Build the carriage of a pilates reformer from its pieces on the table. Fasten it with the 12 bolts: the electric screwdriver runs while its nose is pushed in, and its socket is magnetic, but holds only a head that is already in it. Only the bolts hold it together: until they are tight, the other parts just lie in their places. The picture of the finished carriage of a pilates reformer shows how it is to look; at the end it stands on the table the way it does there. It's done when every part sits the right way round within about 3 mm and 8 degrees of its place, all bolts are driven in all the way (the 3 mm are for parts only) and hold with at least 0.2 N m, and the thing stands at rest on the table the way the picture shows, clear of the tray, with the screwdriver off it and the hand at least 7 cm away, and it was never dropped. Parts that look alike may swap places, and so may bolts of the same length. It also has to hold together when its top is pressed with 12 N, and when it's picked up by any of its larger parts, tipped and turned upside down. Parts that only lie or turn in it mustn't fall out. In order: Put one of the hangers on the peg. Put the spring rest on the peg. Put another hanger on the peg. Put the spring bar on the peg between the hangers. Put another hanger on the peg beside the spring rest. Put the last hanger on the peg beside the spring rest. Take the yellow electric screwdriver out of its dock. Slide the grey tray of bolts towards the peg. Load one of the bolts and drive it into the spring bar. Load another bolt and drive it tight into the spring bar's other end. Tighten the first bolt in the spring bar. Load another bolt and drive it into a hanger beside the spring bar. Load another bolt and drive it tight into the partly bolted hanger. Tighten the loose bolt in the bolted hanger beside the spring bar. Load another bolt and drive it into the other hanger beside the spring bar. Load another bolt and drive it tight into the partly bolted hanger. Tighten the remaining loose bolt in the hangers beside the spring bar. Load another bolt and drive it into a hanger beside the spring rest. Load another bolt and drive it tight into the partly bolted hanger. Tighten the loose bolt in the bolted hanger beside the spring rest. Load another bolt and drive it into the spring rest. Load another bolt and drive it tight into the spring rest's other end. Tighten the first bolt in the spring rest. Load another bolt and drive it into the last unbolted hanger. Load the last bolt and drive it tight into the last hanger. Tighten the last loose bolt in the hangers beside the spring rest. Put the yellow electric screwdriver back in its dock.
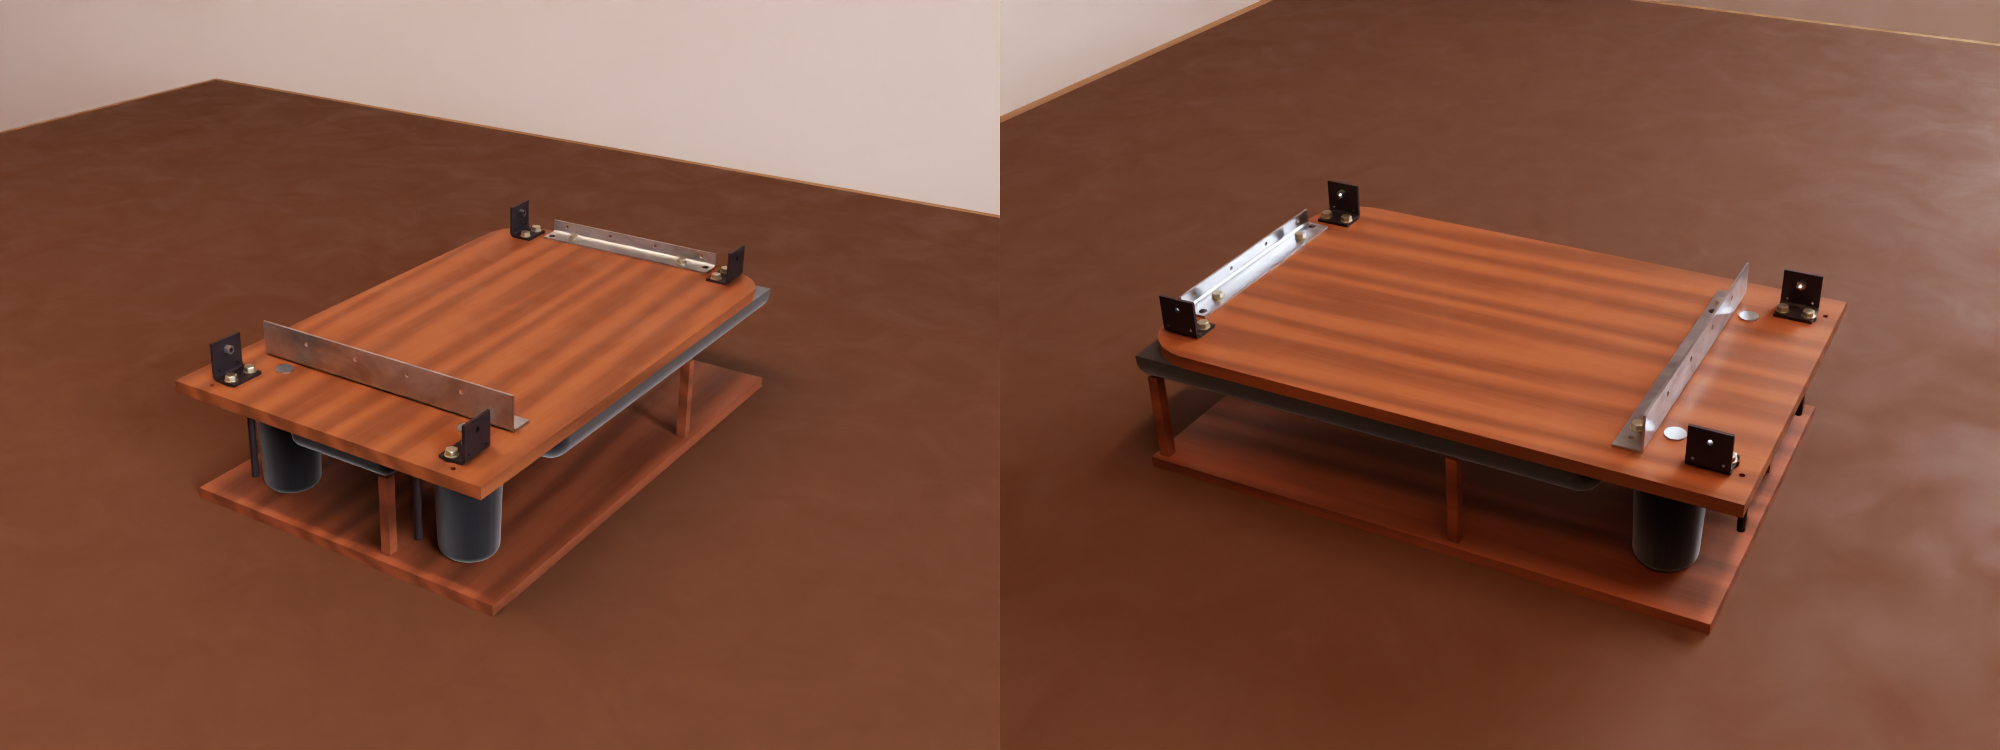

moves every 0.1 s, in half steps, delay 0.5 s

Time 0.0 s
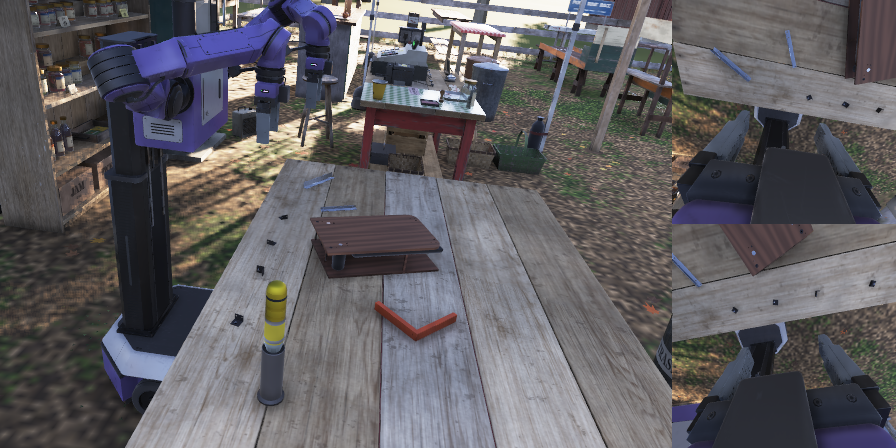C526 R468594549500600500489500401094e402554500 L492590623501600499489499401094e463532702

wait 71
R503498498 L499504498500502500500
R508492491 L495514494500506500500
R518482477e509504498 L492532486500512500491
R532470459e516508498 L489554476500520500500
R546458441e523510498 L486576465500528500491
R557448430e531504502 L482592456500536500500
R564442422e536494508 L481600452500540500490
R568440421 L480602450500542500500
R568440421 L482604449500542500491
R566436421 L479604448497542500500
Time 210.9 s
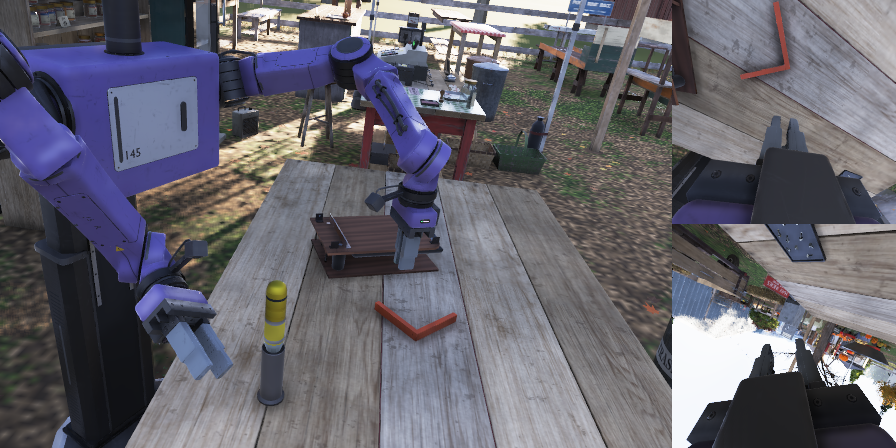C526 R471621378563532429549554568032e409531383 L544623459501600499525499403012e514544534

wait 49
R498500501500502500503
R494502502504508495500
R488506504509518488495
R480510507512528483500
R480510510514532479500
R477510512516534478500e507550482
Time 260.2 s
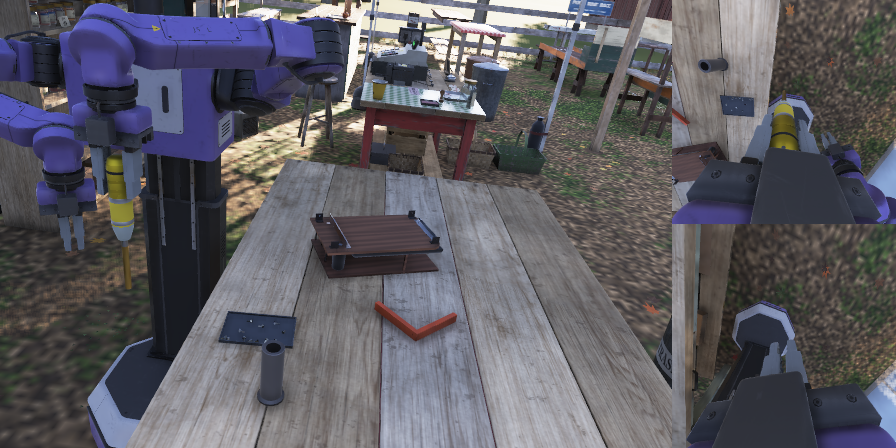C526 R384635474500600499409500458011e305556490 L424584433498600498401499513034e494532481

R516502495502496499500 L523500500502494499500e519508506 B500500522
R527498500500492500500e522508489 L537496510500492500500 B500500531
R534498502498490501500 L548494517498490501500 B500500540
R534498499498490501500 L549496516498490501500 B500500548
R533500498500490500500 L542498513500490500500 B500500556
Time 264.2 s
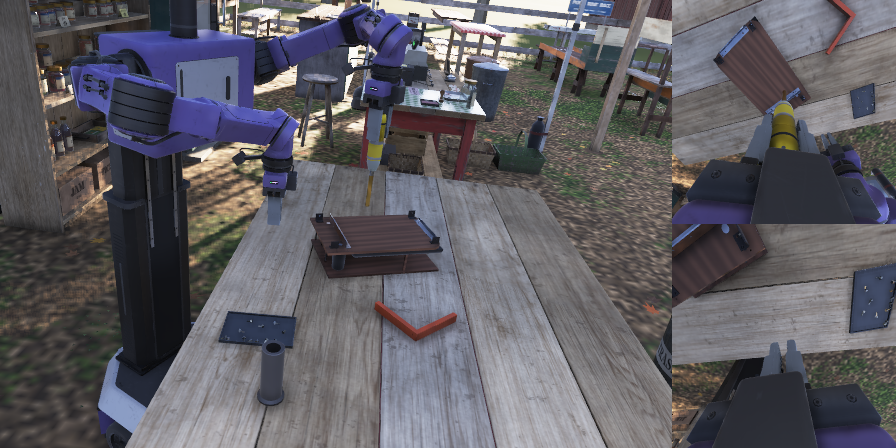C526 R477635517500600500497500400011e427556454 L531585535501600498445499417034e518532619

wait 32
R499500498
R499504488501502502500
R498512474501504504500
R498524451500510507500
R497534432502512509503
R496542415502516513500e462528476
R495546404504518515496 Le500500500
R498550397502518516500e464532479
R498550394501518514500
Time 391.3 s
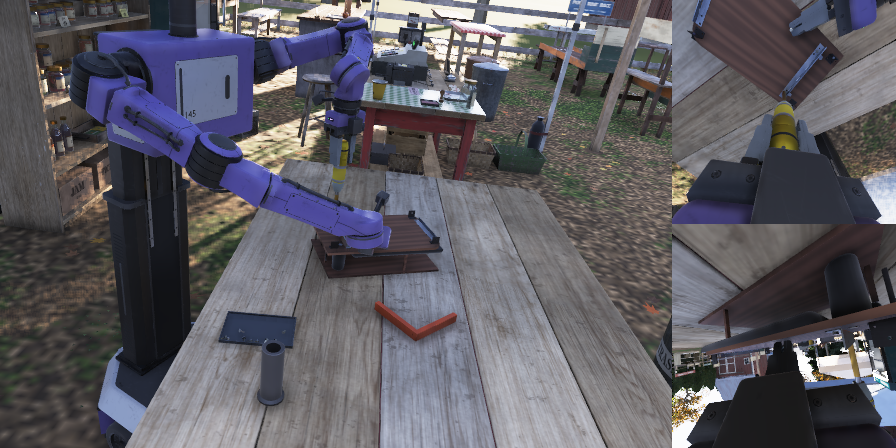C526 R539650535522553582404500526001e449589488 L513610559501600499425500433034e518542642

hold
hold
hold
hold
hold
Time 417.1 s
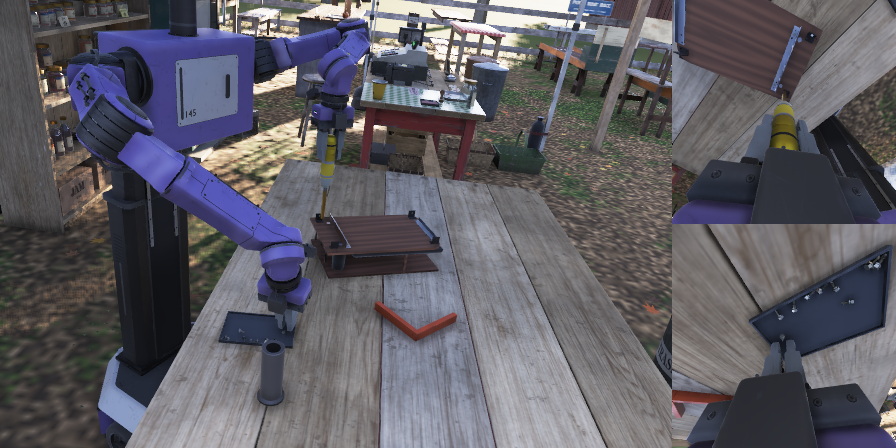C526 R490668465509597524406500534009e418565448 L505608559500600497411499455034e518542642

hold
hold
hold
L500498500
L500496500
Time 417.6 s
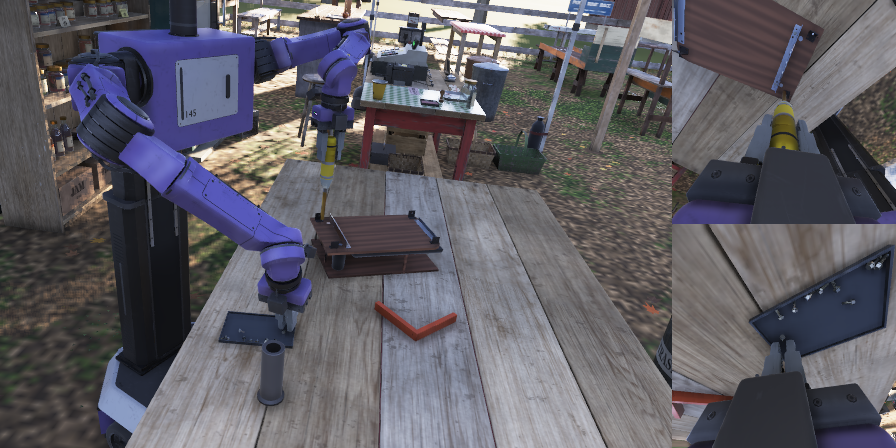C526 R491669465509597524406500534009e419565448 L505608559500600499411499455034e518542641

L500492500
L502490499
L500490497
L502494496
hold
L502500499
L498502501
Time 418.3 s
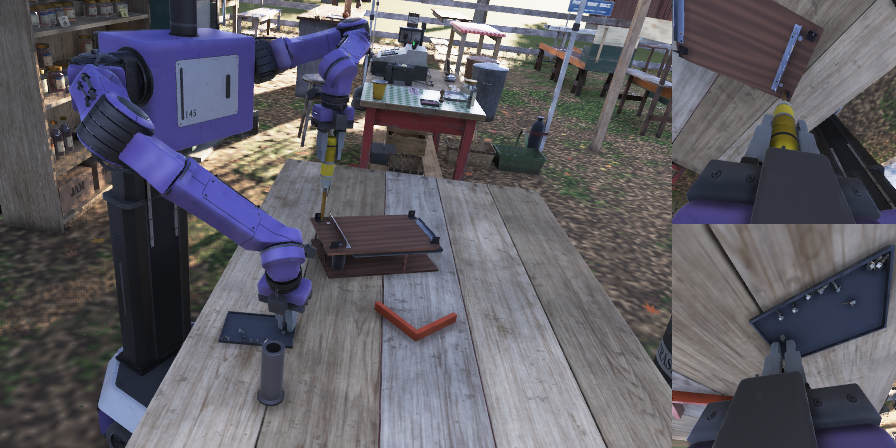C526 R491669465509597524406500534009e419565448 L505608559499600499411499455034e518542641

L498504501
hold
hold
hold
hold
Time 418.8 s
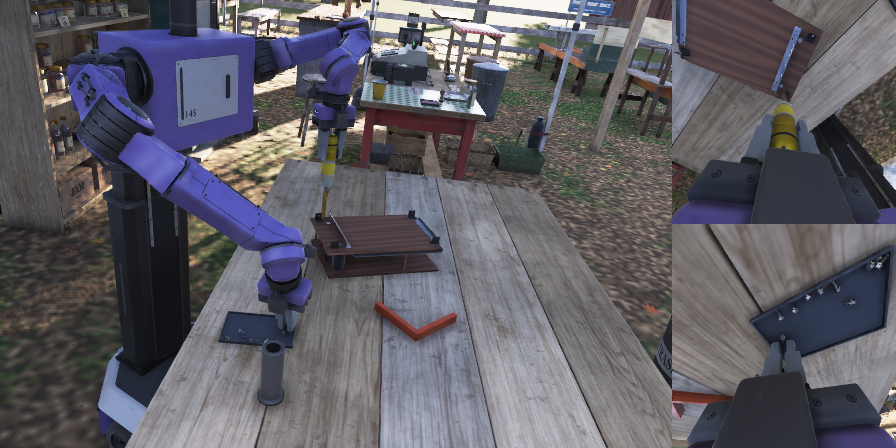C526 R491669465509597524406500534009e418565448 L506607558499600499411499455034e518541641

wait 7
L498500501
L498498501
L497498500
L496498498
L494498499
L494498499
hold
hold
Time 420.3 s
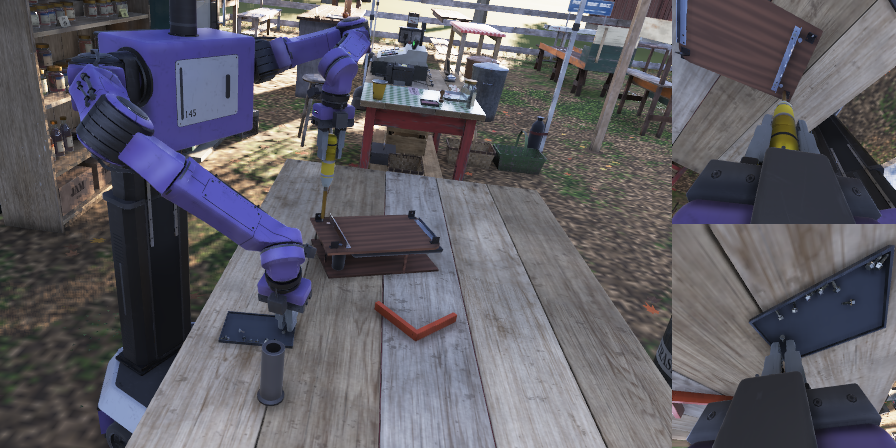C526 R491669465509597524406500534009e419565448 L506607559500600498411499455034e518541641

hold
hold
hold
hold
hold
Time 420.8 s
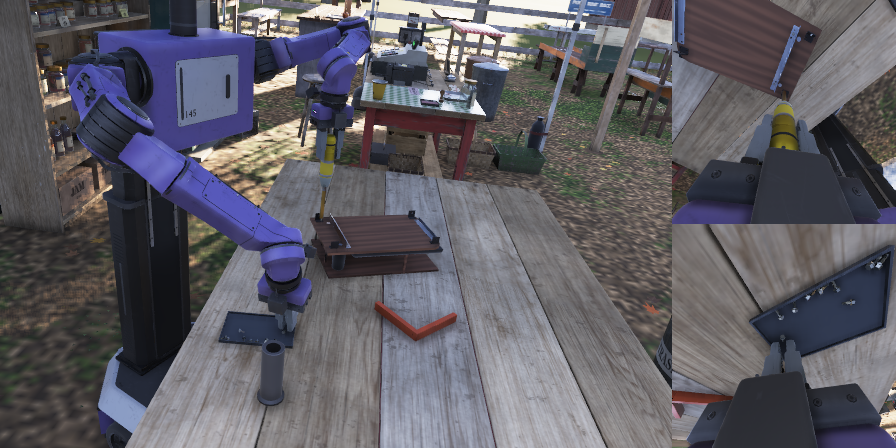C526 R491669465509597524406500534009e419565448 L505607558499600499411499455034e518541641

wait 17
L500498503
L502500503
L504500505
L504500505
L504500505
hold
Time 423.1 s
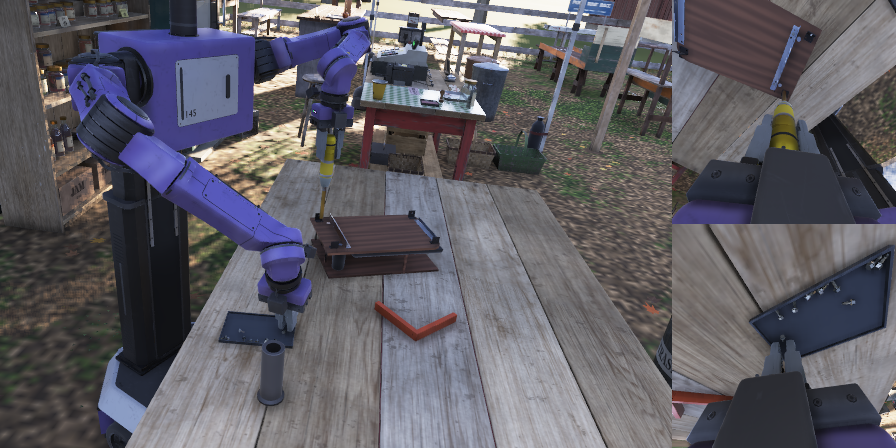C526 R491669465509597524406500534009e419565448 L505607558499600498411499455034e518541641

L502500503
hold
hold
hold
hold
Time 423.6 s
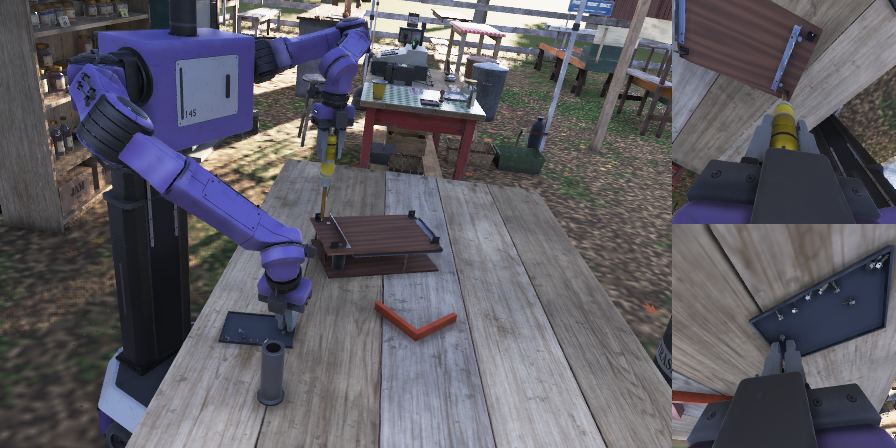C526 R491669465509597524406500534009e419565448 L505607559499600498411498455034e518542642

hold
hold
hold
hold
hold
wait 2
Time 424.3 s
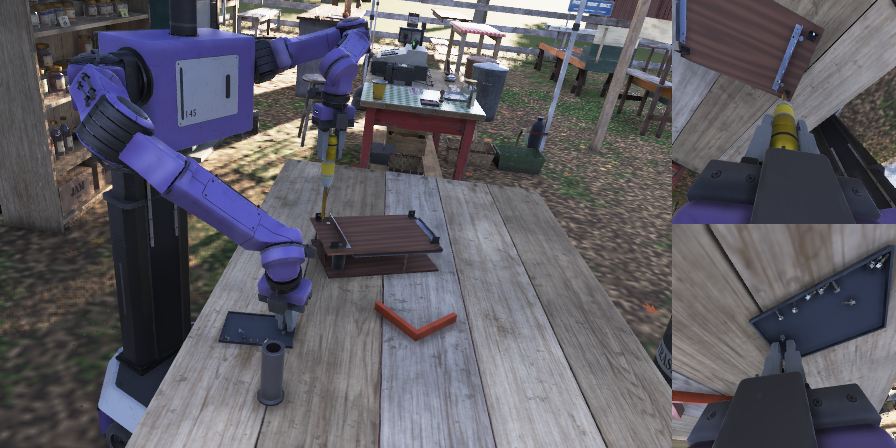C526 R491669465509597524406500534009e419565448 L506607559499600498411499455034e518542642

hold
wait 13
L499498498
L499498496
L499500496
L499502496
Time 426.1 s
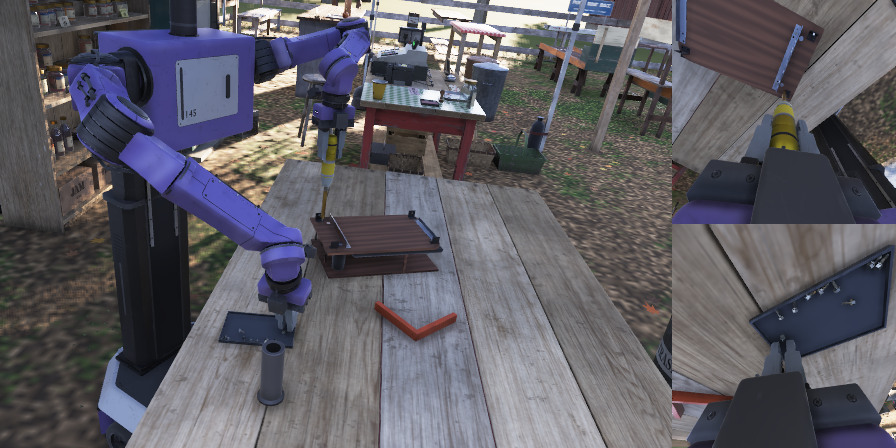C526 R491669465509597524406500534009e419565448 L506607559499600498411499455034e518542642

L499504498
L499504498
hold
hold
hold
L500500500
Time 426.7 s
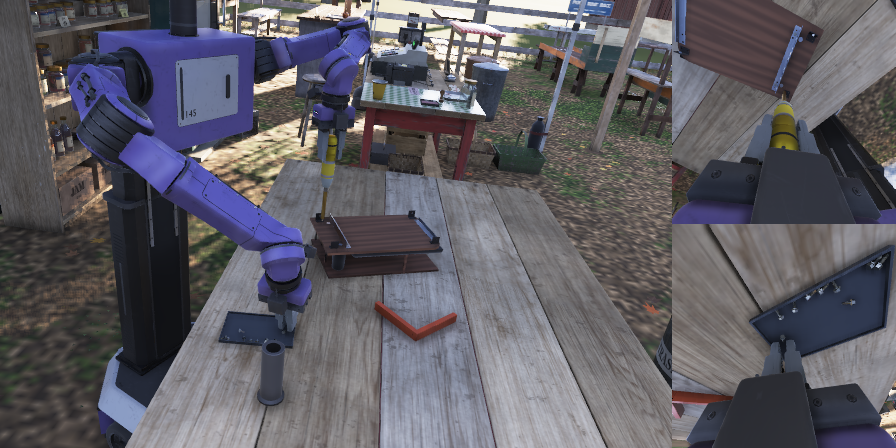C526 R491669465509597524406500534009e419565448 L506607559499600499411499455034e518542641

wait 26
R500504500
R500506500
R500508500
R500508500
R500508500
R500500500 L500498500
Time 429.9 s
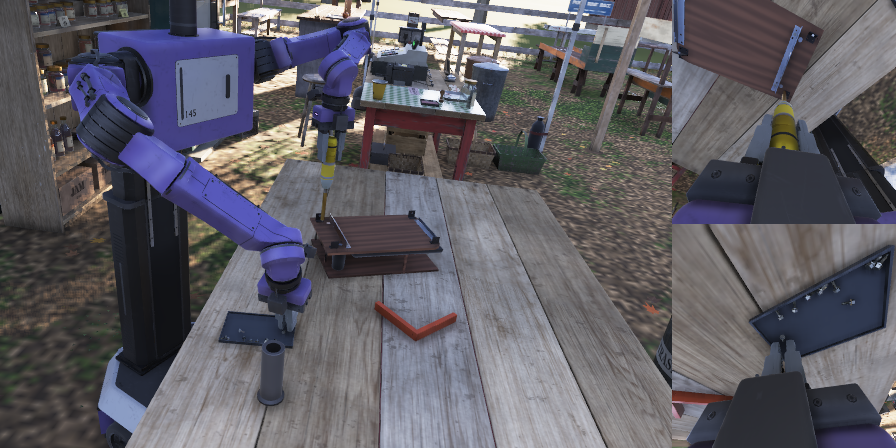C526 R491669465509597524406500534009e419565448 L506608559499600498411499455034e518542641

hold
hold
hold
hold
hold
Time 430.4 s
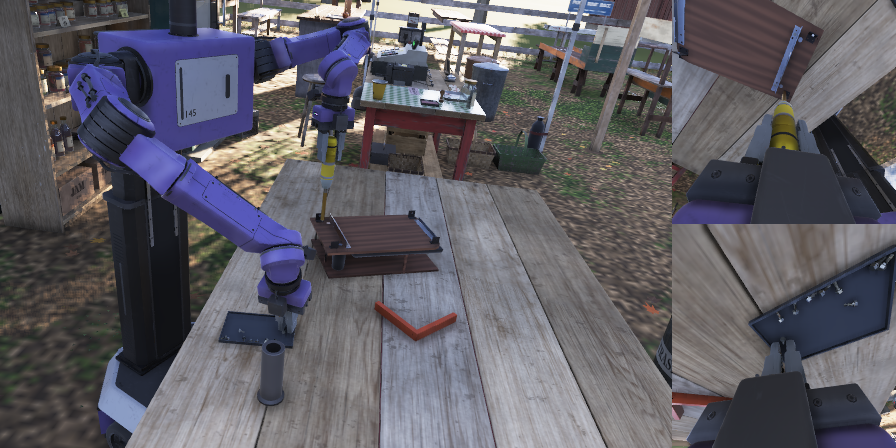C526 R491670465509597524406500534009e419566448 L506608559500600498411499455034e518542641

hold
R500502500
R498506501
R498508501
R500500500
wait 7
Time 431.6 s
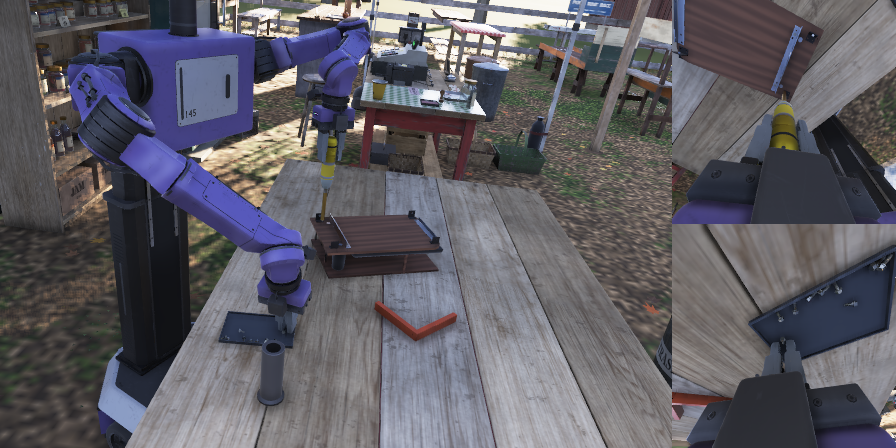C526 R491670465509597524406500534008e419566448 L506608559499600498411499455034e518542641

hold
L498500501
L498500504
hold
L498502504
L498504501
L500508500
L502512499
L502512499
hold
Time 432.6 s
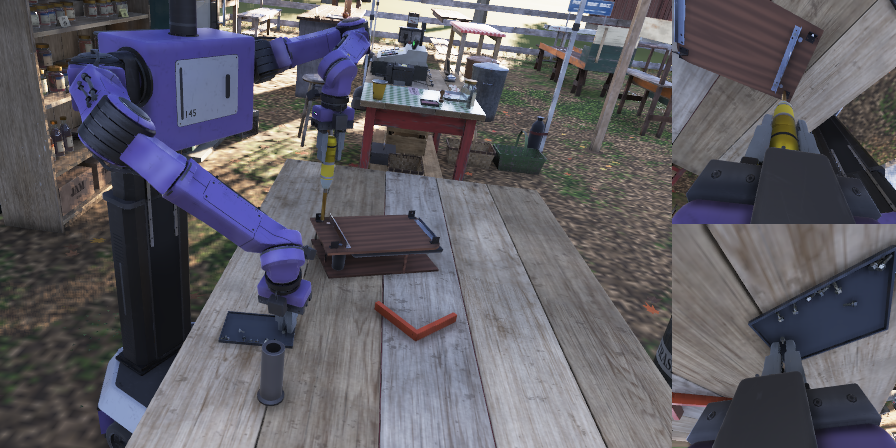C526 R491670465509597524406500534008e419565448 L505608559500600498411499455034e518542642

hold
hold
hold
hold
hold
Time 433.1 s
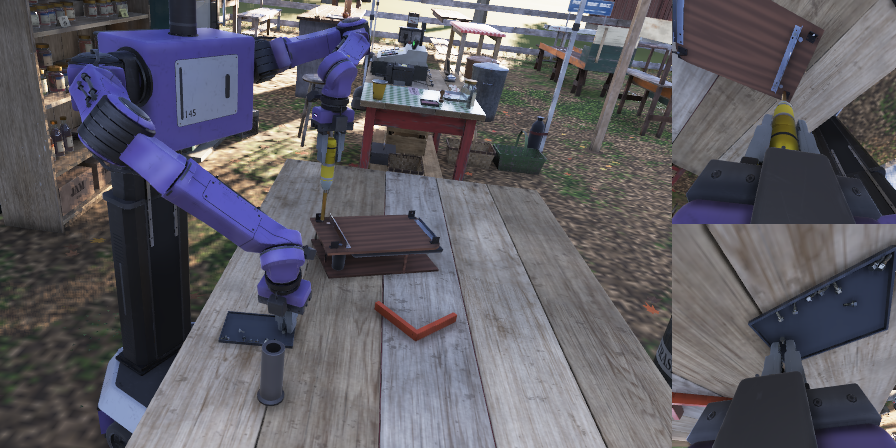C526 R491670465509597524406500534009e419566448 L506609559500600498411499455034e518542641

L501504502
hold
hold
L500504500
hold
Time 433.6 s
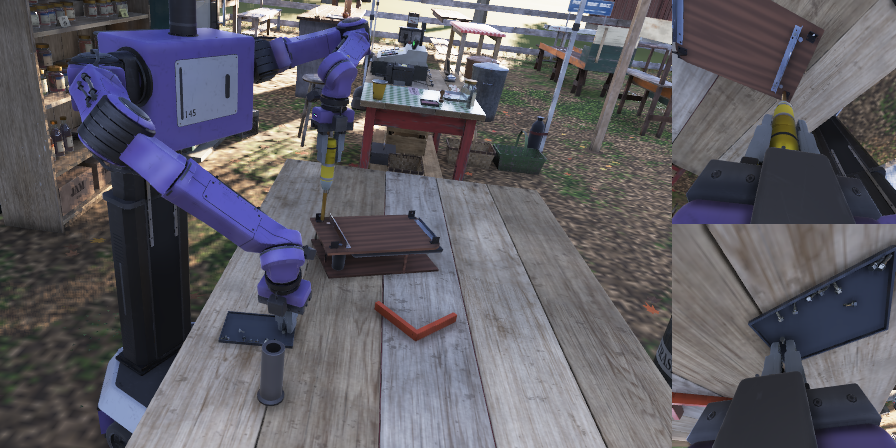C526 R491670465509597524406500534009e419566448 L506609559500600498411499455034e518542641

L500502500
L500500500
L501498502
hold
hold
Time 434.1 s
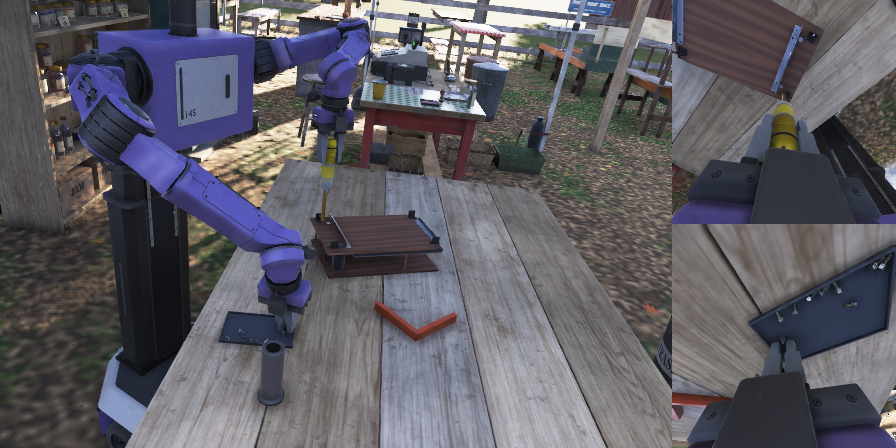C526 R491670465509597524406500534009e419566448 L506609559500600498411499455034e518542641

hold
hold
hold
R500500500500500500497
hold
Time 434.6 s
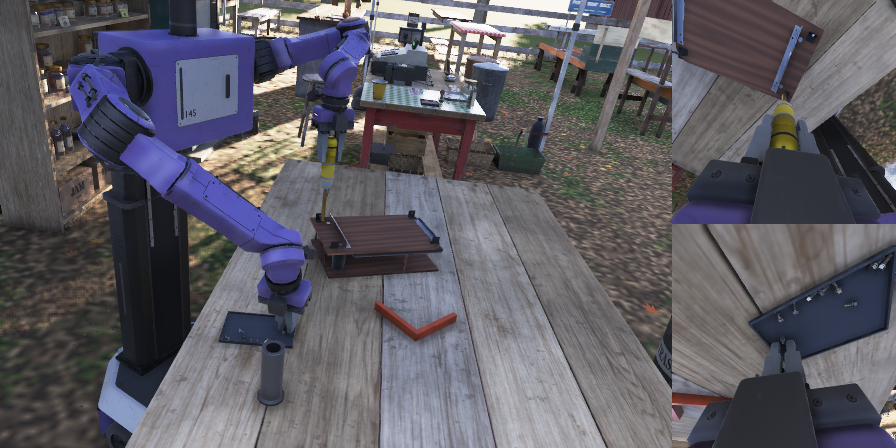C526 R491670465509597524406500534008e419566448 L506609559499600498411499455034e518542641

R498500501500500500497
hold
hold
R500500500500500500505
hold
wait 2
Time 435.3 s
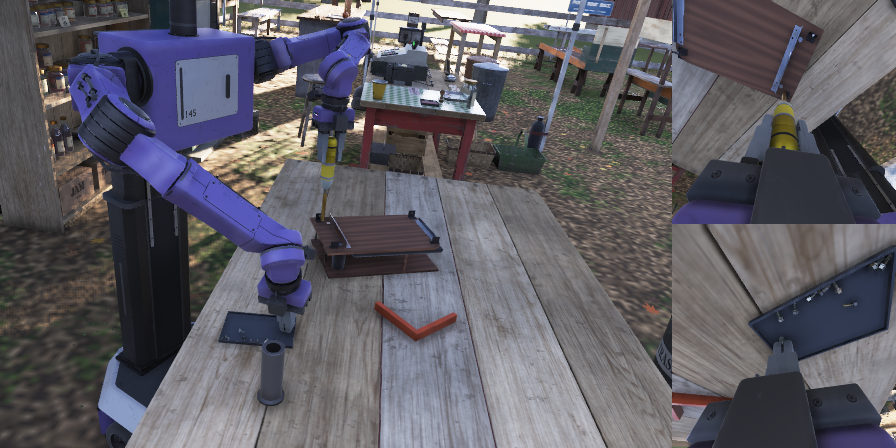C526 R491670465509597524406500534002e419565448 L506609559499600498411498455034e518542641

hold
hold
hold
hold
hold
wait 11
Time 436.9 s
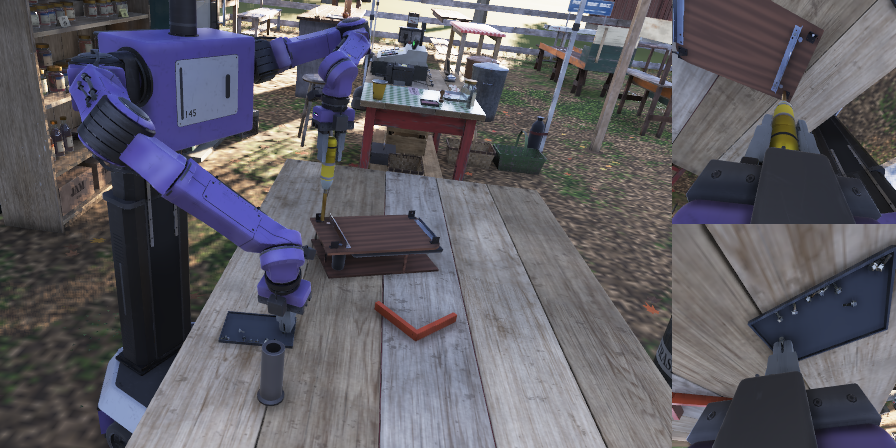C526 R490670465509597524406500534002e419565448 L506609559499600498411499455034e518542641

R500498500500500500490
R500490500
R500478500
R504466505498496497500
R508458511496490495500
R517462522491480492500
R524474532488470487500
R527484540484464482500e513488508
R532488539483462480500
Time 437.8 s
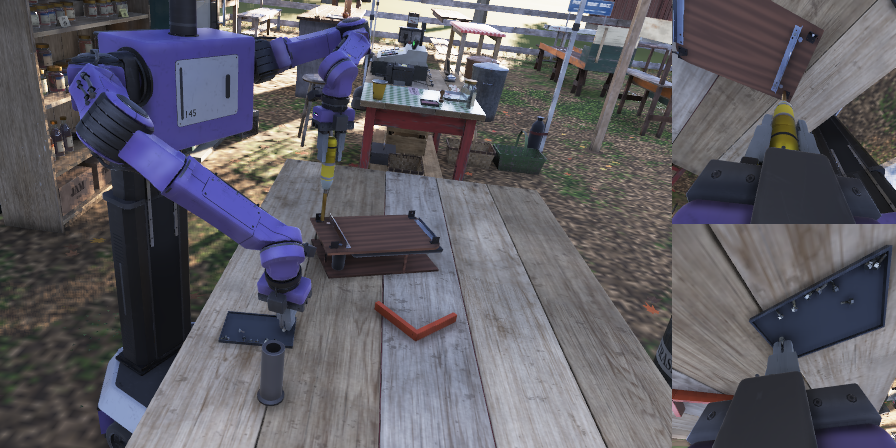C526 R490667465509597524406500534002e419564448 L506609559499600498411499455034e518542641

R532488539483462480500
R534484539484462482500
R531486542486462481500
R534486542486464481500e518492511
R532488543484464479500
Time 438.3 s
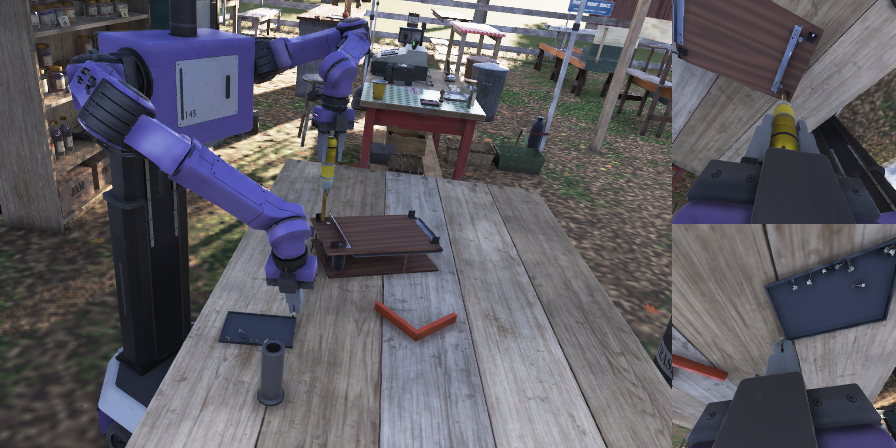C526 R495661471514597518402511515001e420559449 L506609559499600498411498455034e518542641

R532488543483462480500
R532488543483462480500
R532486543483462480500e520496513
R532488543484462482500
R531488542484462482500
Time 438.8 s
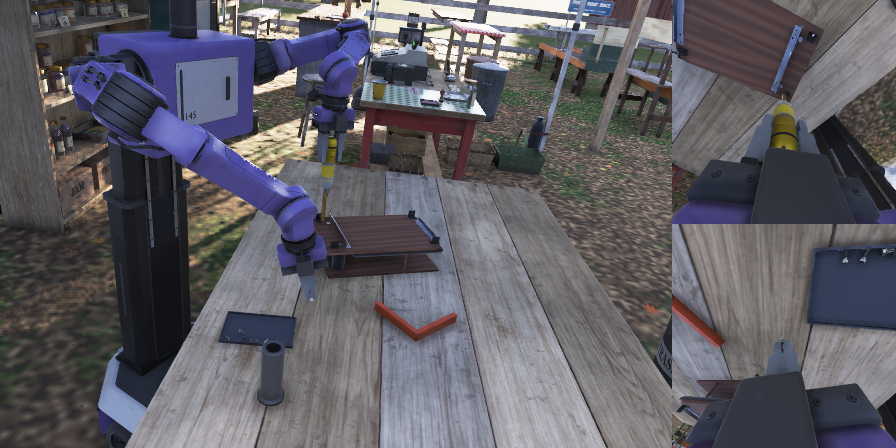C526 R502658480524596512405525484001e424556451 L506609559499600498411498455034e518543642

R533490540483462480500
R533488540484462479500
R532488543484462479500
R532486543486464481500e515504514
R534486545483462480500
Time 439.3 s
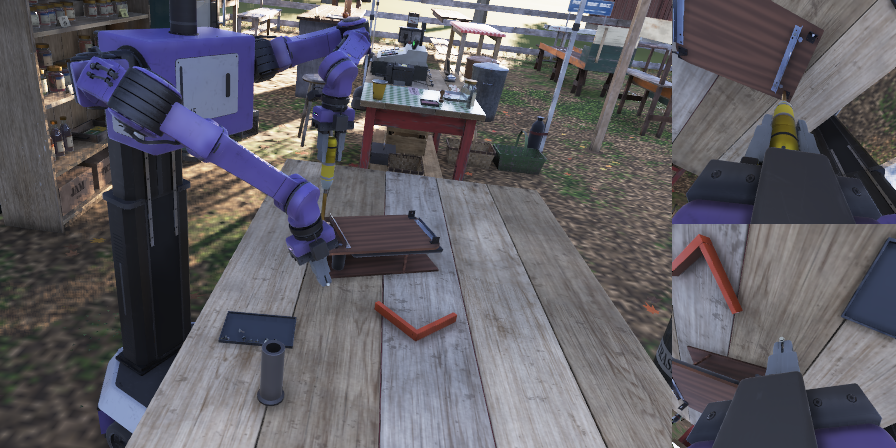C526 R510655490535593508418534454001e429555454 L506609559499600498411498455034e518541641

R534486545483462480500
R534484545483462480500 L500500500
R534484545484462482500
R534484545484462482500
R531486544483462480500
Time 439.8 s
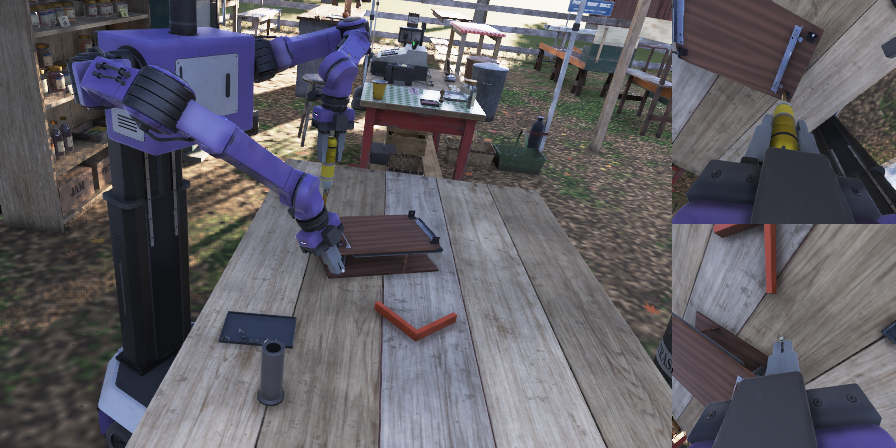C526 R517653499546588508441538428001e433554458 L506609559499600498411499455034e518541641

R529486546484462479500
R528486544484464479500
R531484544486462481500
R531484544484462482500
R530482547484462482500
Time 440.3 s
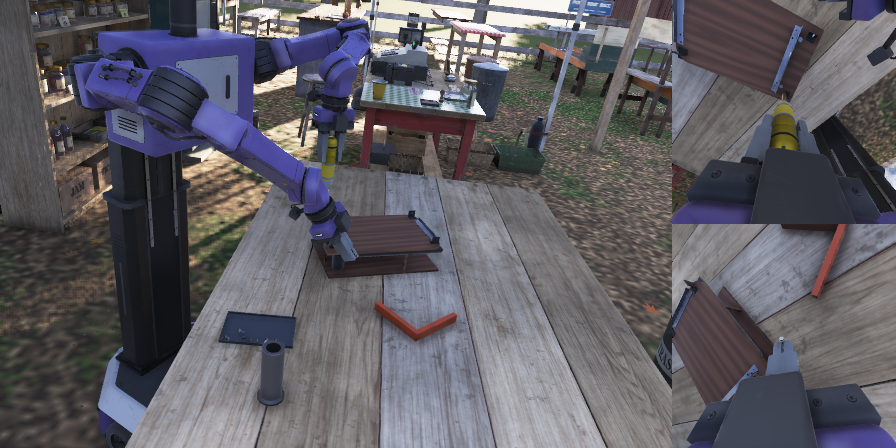C526 R525649509555582512471533410001e438555462 L506609559499600498411499455034e518542641

R529484548483462480500
R530486547484462479500
R530488547483462480500
R529486546484464482500
R527488542484464482500
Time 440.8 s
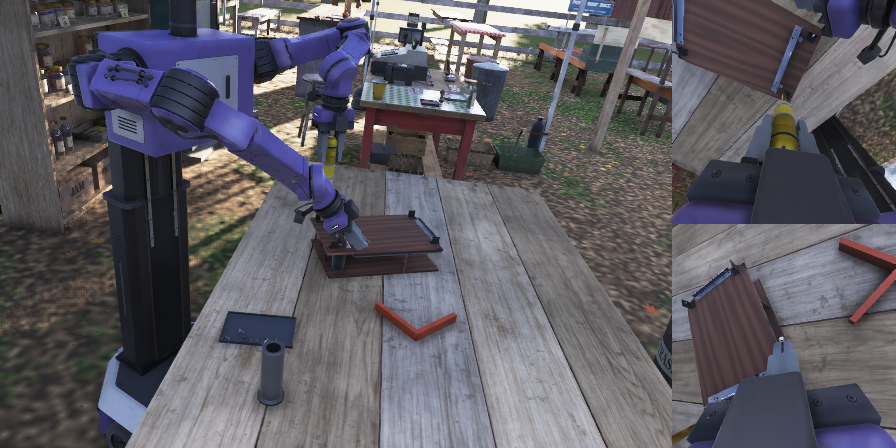C526 R531646519562575520503524403001e441556466 L506609559499600498411499455034e518542641

R520502533488472484500
R514518525492478489500
R508534514
R505540506
R501536502
